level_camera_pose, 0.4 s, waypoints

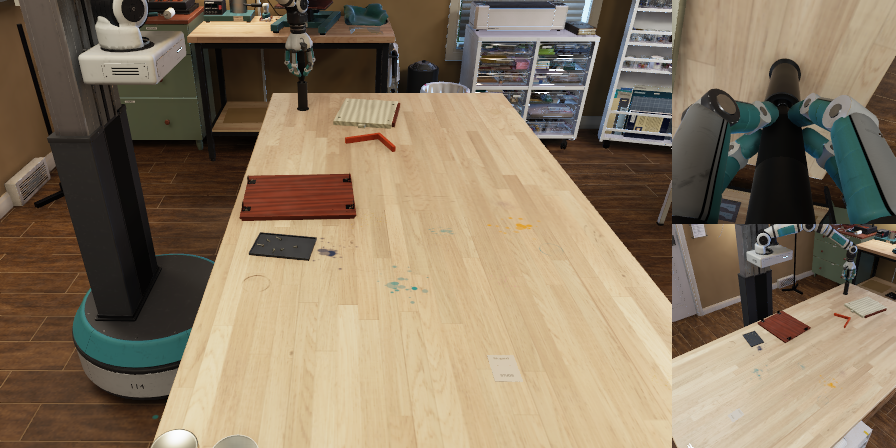R -137 595 2134, 3 100 1, -77 2 63, 26, tips 0 -21 145, 18 -6 146, 11 16 146, -12 18 146, -21 -7 146. Base. Camera 1505, 0 52 86, 100 0 0
R466649784503600501423502563026t500500500i500500500m500500500r500500500l500500500 B500500500

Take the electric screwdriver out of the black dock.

R466629784502600500423501563011t500525483i465511472m478470472r521469472l536513472
